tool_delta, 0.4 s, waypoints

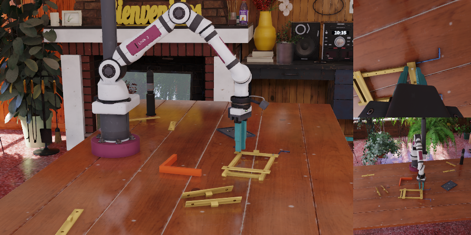R 208 482 1614, 0 100 0, 57 0 82, 20. Camera 514, 0 23 97, 100 1 0

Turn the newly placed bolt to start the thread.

R501499504500500500500
